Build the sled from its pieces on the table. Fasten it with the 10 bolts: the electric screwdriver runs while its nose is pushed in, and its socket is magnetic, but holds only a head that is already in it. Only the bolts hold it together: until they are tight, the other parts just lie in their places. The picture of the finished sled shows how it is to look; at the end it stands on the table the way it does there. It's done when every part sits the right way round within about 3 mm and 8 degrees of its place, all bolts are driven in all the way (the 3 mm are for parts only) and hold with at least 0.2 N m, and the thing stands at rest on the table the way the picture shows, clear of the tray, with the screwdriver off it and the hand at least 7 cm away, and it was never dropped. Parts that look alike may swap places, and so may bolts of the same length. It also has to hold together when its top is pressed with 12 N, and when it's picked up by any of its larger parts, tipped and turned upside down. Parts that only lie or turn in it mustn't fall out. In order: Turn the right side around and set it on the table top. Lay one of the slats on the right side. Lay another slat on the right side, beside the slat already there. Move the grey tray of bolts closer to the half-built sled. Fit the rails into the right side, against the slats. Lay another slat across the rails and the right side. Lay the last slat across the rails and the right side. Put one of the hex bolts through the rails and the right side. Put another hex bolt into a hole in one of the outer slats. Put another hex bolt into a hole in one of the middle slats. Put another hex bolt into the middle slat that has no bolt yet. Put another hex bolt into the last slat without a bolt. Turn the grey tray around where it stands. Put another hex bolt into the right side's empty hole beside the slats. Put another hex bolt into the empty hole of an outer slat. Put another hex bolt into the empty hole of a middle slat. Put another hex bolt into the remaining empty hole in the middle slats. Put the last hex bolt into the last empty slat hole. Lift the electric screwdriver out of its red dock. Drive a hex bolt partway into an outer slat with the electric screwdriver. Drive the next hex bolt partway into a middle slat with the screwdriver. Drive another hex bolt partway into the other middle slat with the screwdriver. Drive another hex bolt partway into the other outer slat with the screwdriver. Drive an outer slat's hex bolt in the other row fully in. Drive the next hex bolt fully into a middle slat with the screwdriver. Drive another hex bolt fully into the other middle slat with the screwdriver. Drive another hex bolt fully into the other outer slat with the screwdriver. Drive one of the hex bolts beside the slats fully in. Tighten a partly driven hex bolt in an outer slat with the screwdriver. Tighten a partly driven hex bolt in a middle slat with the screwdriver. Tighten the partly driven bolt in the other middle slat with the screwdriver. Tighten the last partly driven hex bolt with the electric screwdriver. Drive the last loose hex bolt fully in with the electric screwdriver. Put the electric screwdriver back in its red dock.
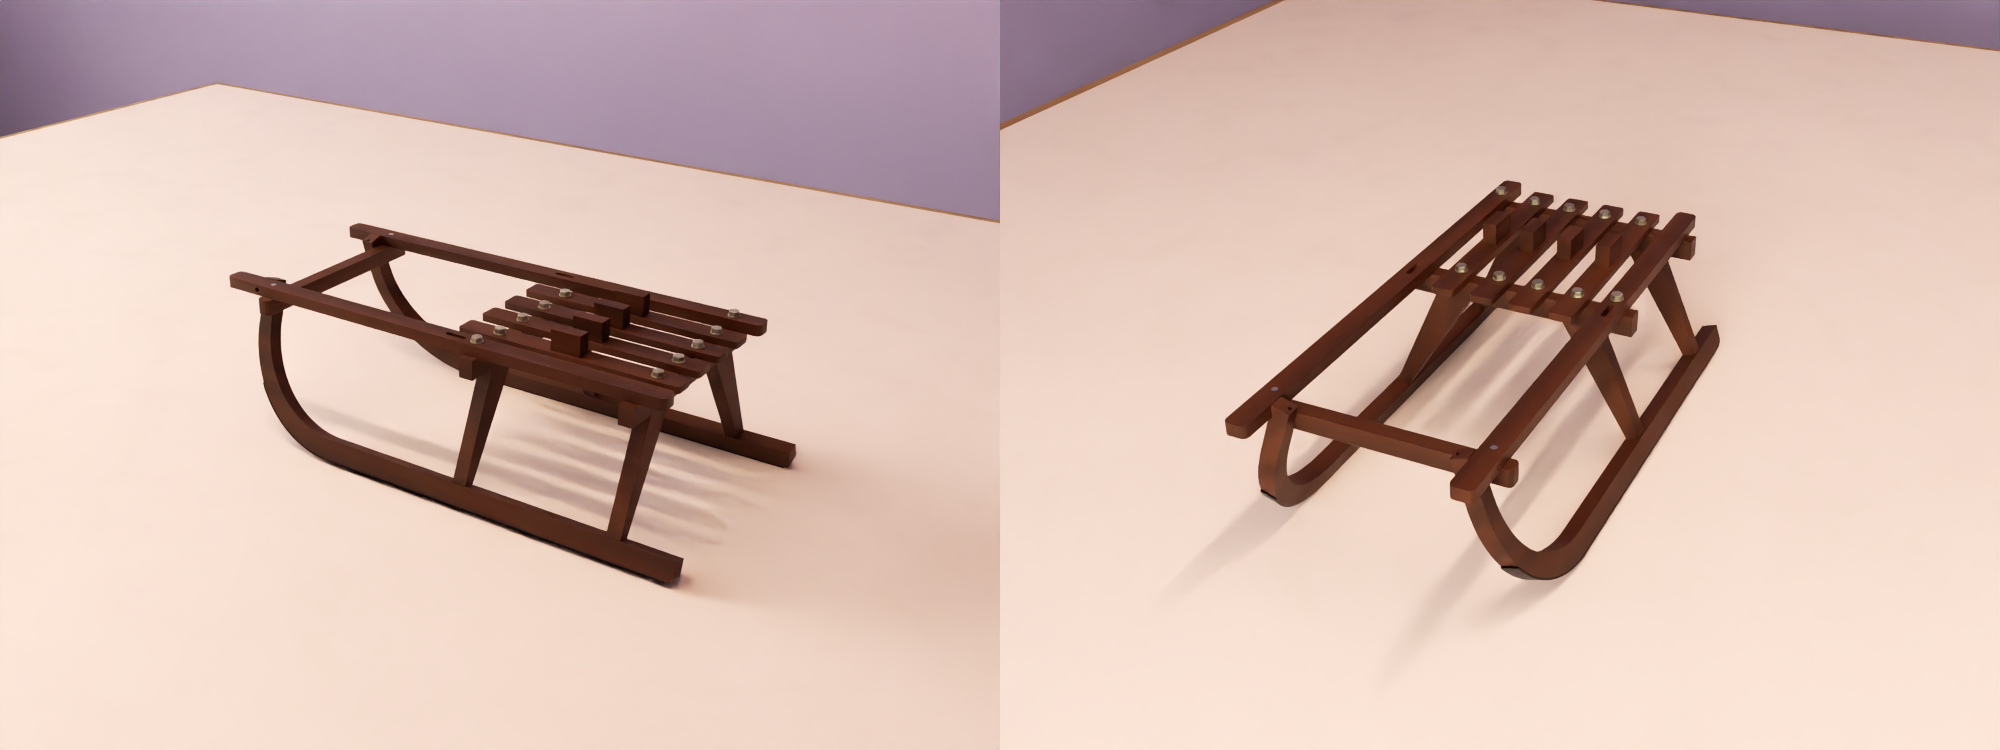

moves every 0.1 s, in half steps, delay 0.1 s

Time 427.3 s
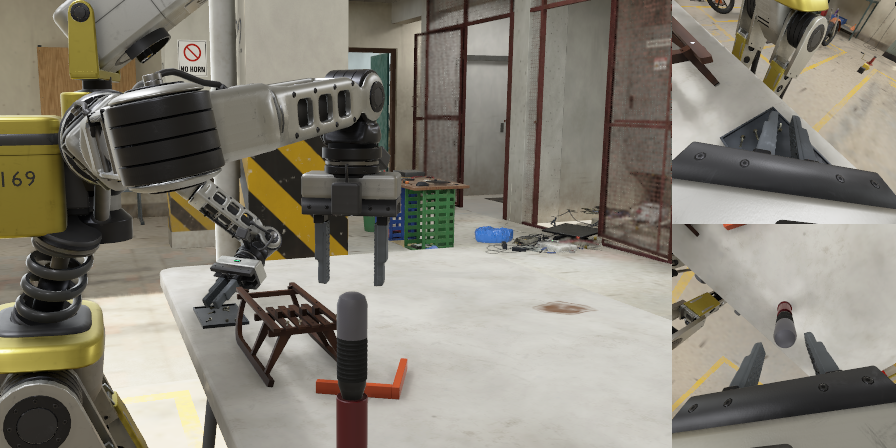C509 R508556458500600500598500479056e466510399 L440607614453546425415501553017e411535644

hold
hold
hold
hold
hold
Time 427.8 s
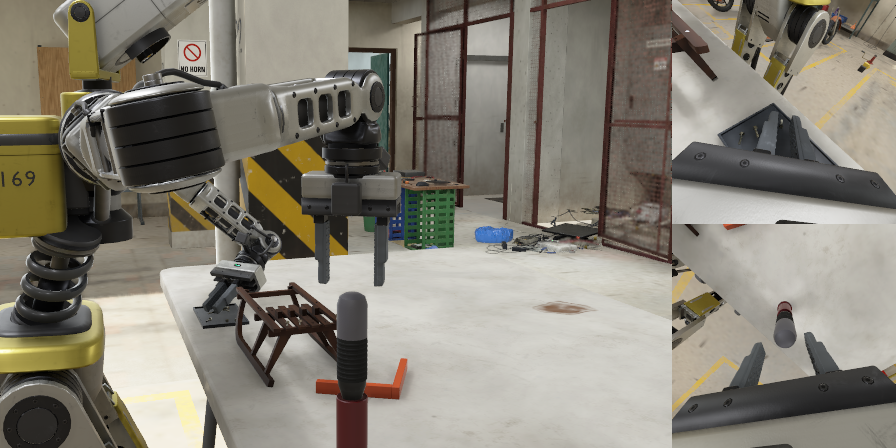C509 R507556458500600500598500479056e466510399 L440609614453547425415500553017e412536643

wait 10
L500500500500500500496
L500504500500502500500
L500508500500504500497
L498510500
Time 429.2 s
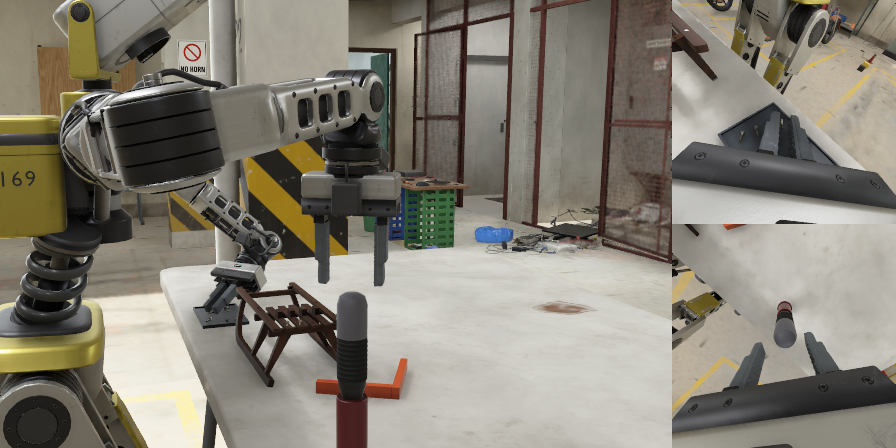C509 R507556458500600500598500479056e466510399 L440609614452547426416500554011e412536643

L499512498
L499512498
L499508498
L499506498
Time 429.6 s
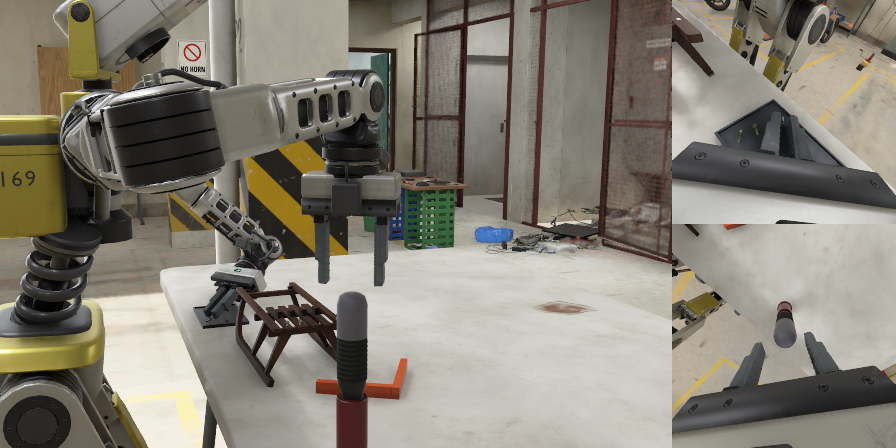C509 R507556458500600500598500479056e466510399 L440612613452547426416500555011e413538642

L499504498
L499504498
L499504498
L499504498
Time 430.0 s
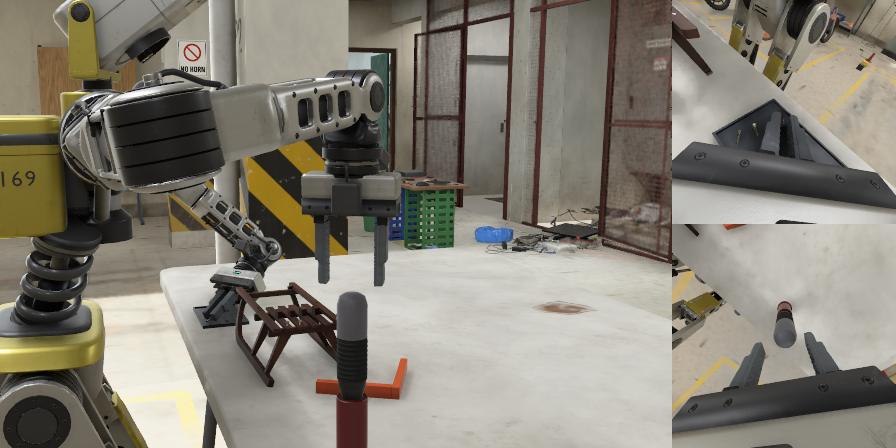C509 R507556458500600500598500479056e466510399 L439613613452547426416500555011e413538642

L500500500
hold
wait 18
L500500500500500500497
L500502500
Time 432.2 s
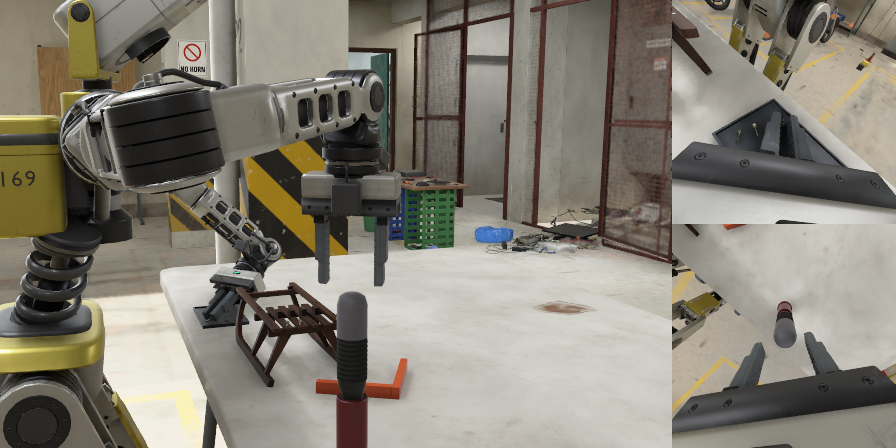C509 R507556458500600500598500479056e466510399 L439613613452547426416500555011e413538642

L500502500500500500497
hold
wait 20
L500500500
L500488500
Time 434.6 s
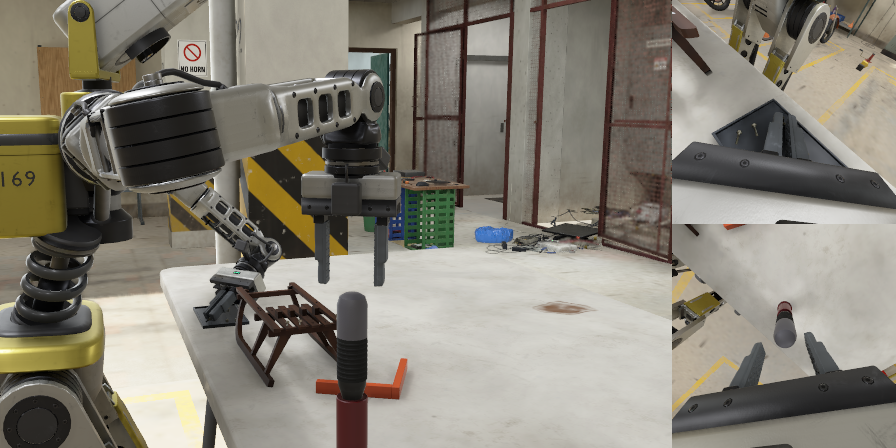C509 R507556458500600500598500479056e466510399 L439613613451546426416500555006e414539642

L500470498502498499500
L503444497510494494500
L504424493515488491500
L510414484519484488500
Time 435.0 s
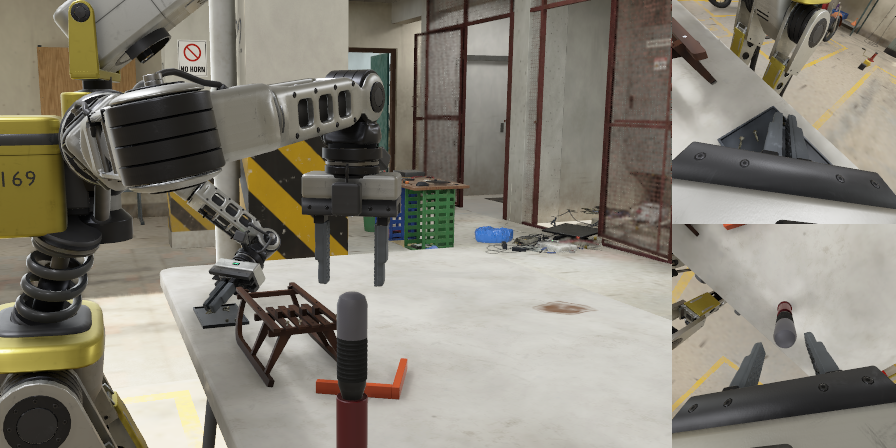C509 R508556458500600500598500479056e466510399 L439606612454550427415500553006e409534644

L517414471524482487500
L529430458523480489500
L538448446523480489500
L544466439525480490500
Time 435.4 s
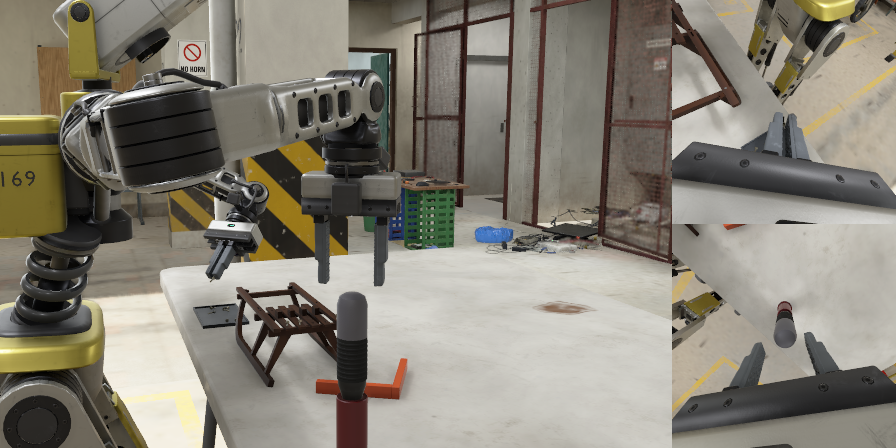C509 R507556458500600500598500479056e467510399 L443588606469566432409500541006e395522646

L547478435527480490500
L547486433527480490500
L547490433527480492500
L547488435526480494500e555502501
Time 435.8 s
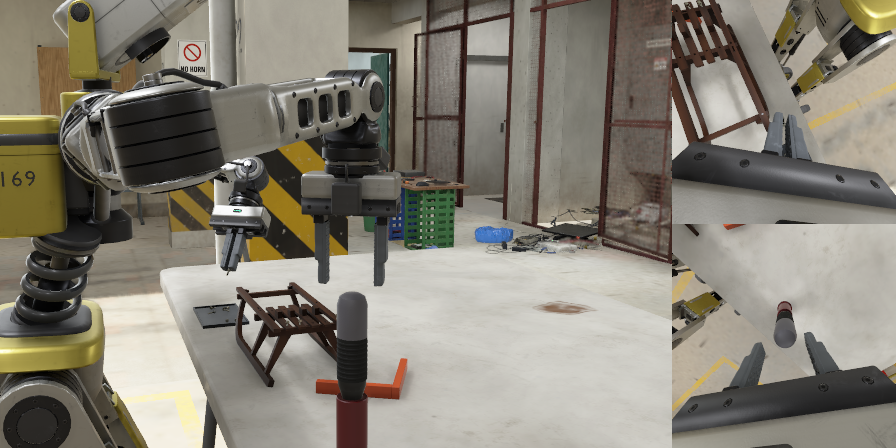C509 R507556458500600500598500479056e467510399 L453583592484581444404500527006e396521647

L546488437528478495500
L546488439528478495500
L544488439528478497500
L544488439529480499500e614496473
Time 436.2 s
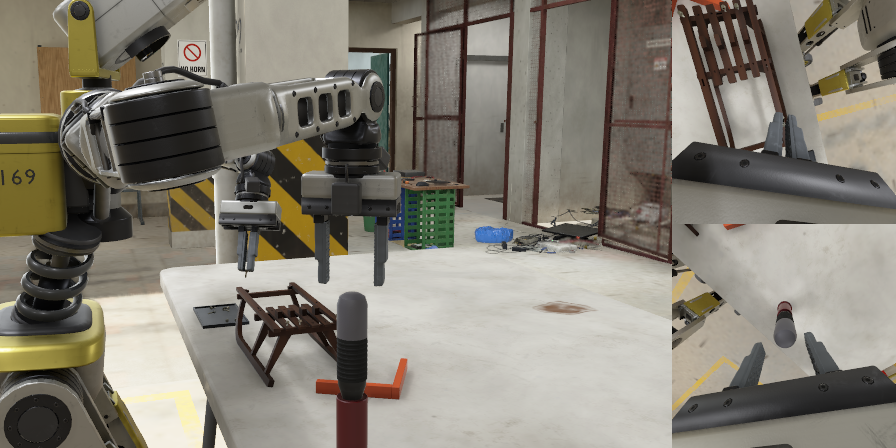C509 R507556458500600500598500479056e466510399 L464580578495592461401500512006e412522646

L546488439529480499500
L546488437529478499500
L547488435529478501500
L549488434528480503500
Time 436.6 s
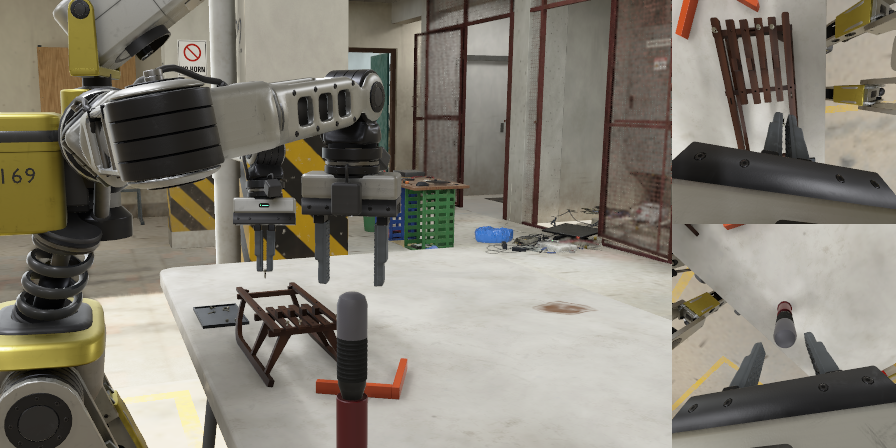C509 R507556458500600500598500479056e466510399 L474577564500598482400499497006e438521637

L552490432528480503500e607476401
Re500506500 L553494429528480503500
L553502427528482505500e581484382
Re500506500 L547518433523484506500
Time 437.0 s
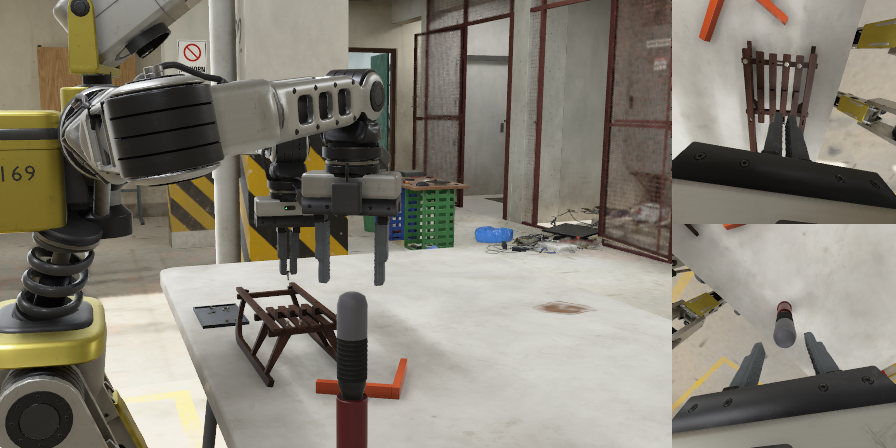C509 R507556458500600500598500479056e466510399 L485575549499600504402499481006e463517615

L539532444520484503500e543506399
L525546465516488504500
L515546483512492503500
L503542495506496501500
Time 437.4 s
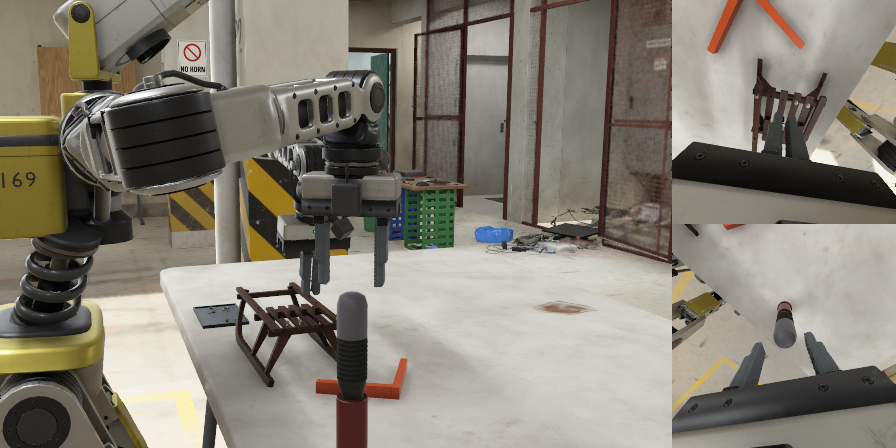C509 R508556458500600500598500479056e467511399 L494582537493598520405499469006e473518594

L502530499
L500516500
hold
hold
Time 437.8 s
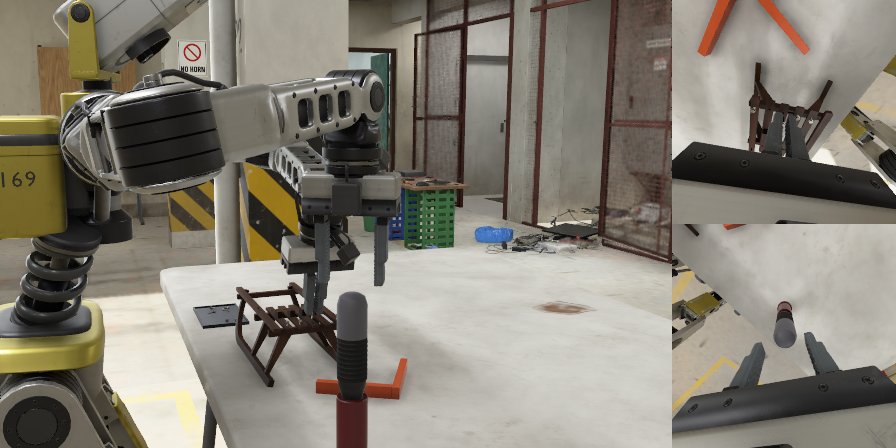C509 R508556458500600500598500479056e467511399 L495588537492597523405499468006e474522590

hold
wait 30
L500502500
L502506500
L502508500
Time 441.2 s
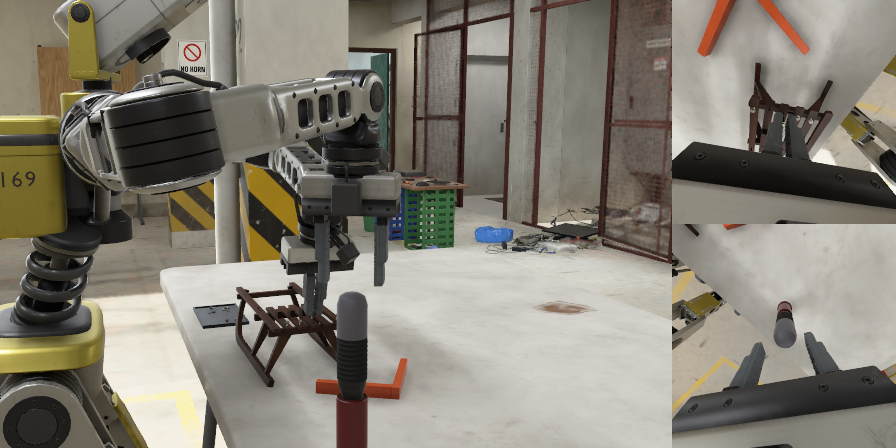C509 R507556458500600500598500479056e467511399 L495589537492597522405499468006e474522591

L500508500
hold
L500502500
hold
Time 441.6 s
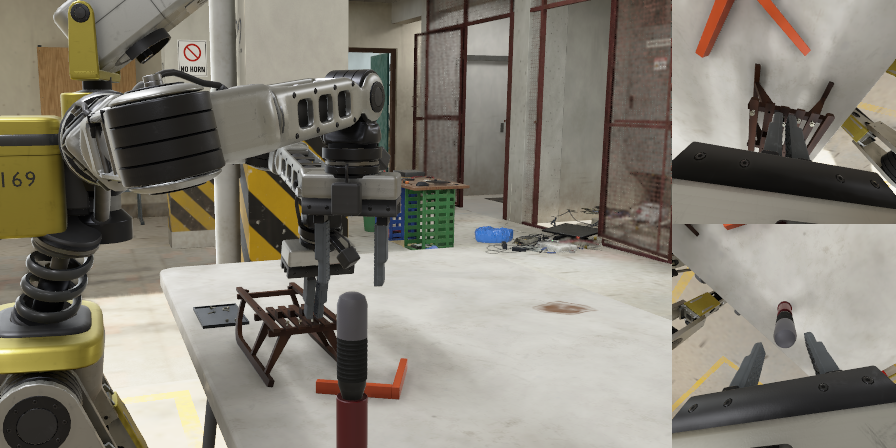C509 R507556458500600500598500479056e467511399 L495590537492597522405499468006e473523590

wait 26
L500500500500502498500
L500502498500504492500
L500502500499504489500
L500502500
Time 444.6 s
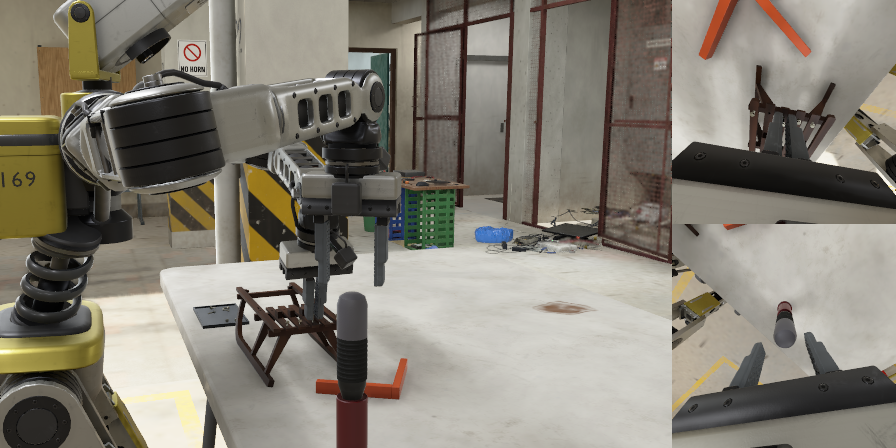C509 R507556458500600500598500479056e467511399 L495590537496597522405503470006e473522591

L500504500
hold
L500504500501498502500
L500504500501498504500
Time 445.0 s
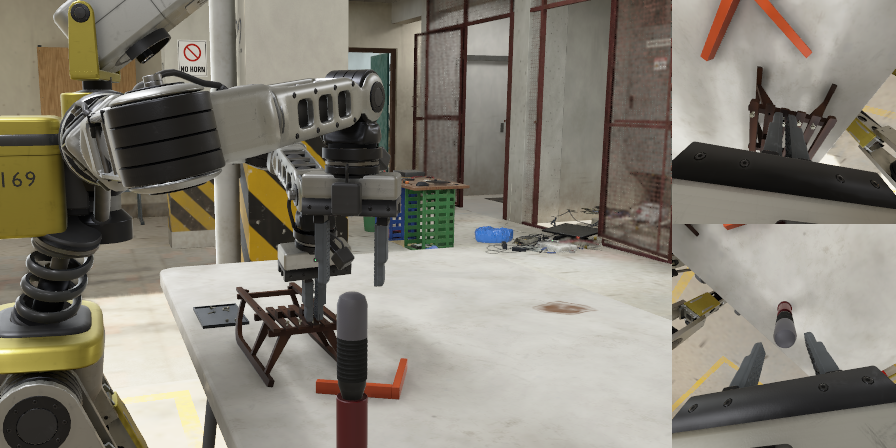C509 R507556458500600500598500479056e467511399 L495591537497597522405504470006e473522591

L500504498
L500504498500500502500
L498504500500498502500
L500504500
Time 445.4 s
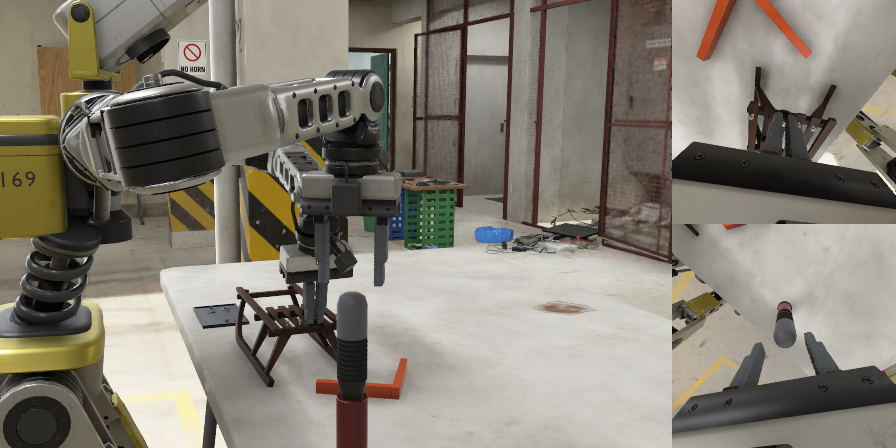C509 R507556458500600500598500479056e467511399 L495592537495597522405502469006e473523590

hold
L500500500
hold
hold
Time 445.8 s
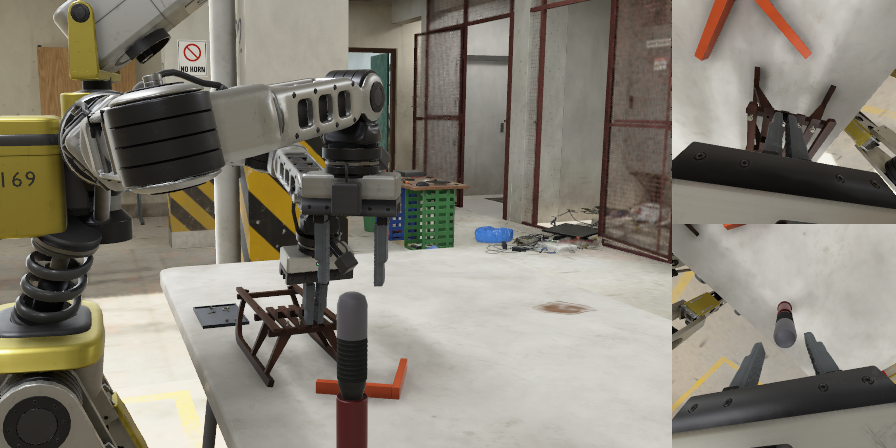C509 R507556458500600500598500479056e466511399 L495592536494597522405502468006e473524590

hold
hold
hold
hold
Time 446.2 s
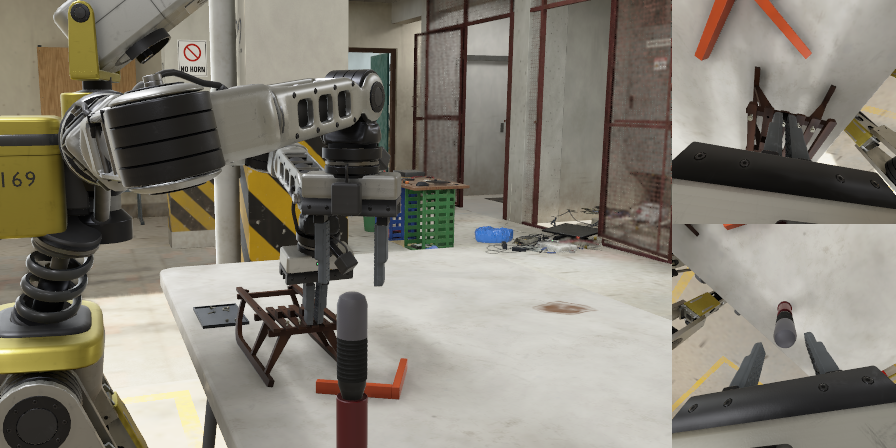C509 R507556458500600500598500479056e467511399 L495592536494597522405502468006e473524590

hold
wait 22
L500500500500500500506
hold
hold
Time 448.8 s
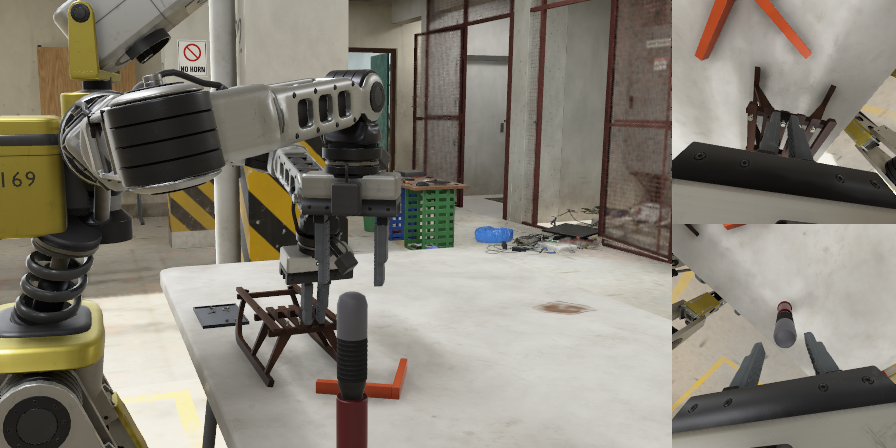C509 R507556458500600500598500479056e467511399 L495592537494597522405502468012e473524590

hold
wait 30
L500498500
L500484500
L500468502498502500500
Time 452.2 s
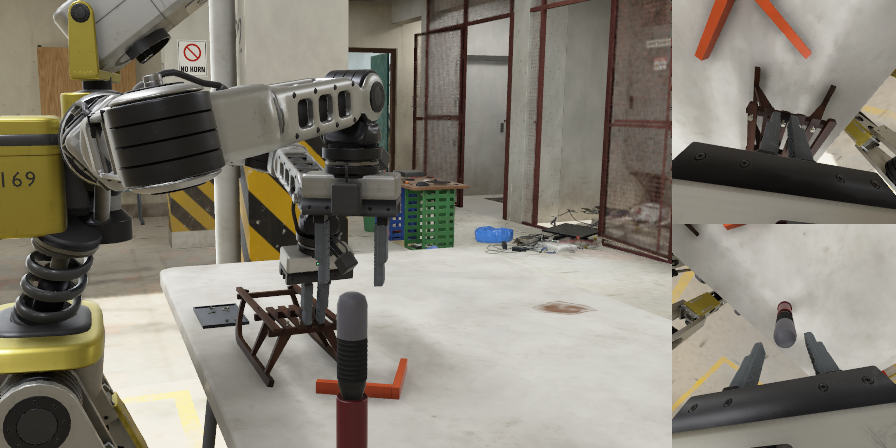C509 R507556458500600500598500479056e466511399 L495592536494597522405502468012e473523591

L493450513492510498500
L481438526486518497500
L470450546480522497500
L462470563478526497500
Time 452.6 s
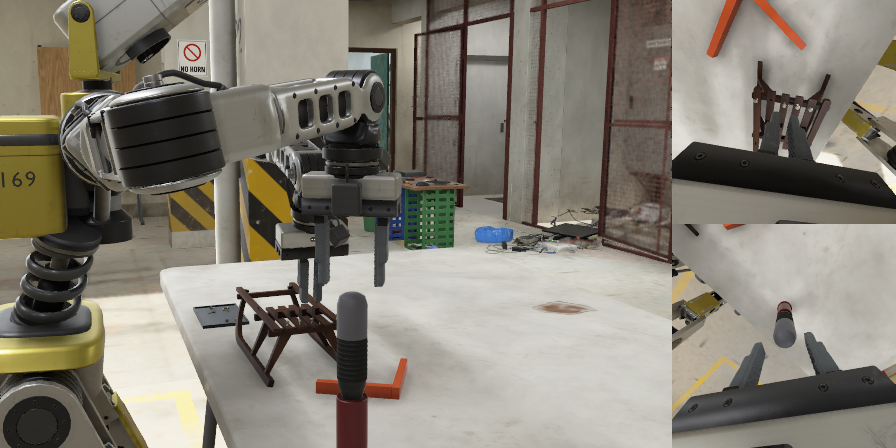C509 R508556458500600500598500479056e466511399 L493582539497599517403502475012e472518598

L458488568478526499500
L457498566478526499500
L460504562477526501500
L462506561477528502500
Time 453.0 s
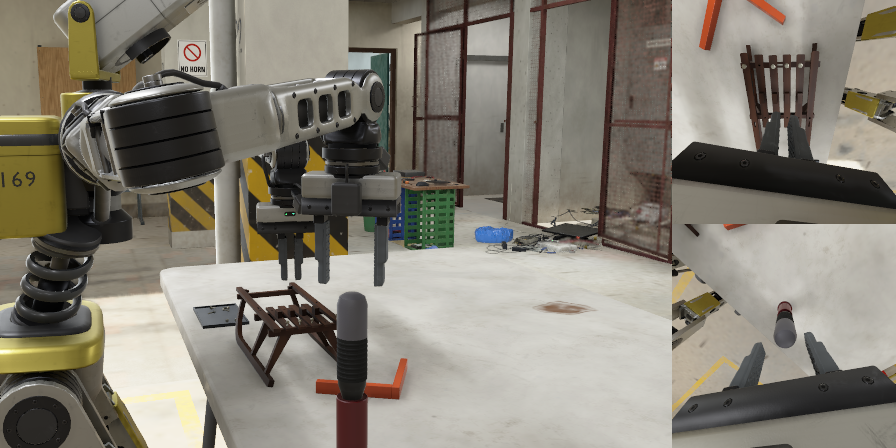C509 R507556458500600500598500479056e466511399 L484578553502600500400502495012e458518621

L462506561477528502500
L463506559479526503505
L463506557478526505500
L465506557478528507500
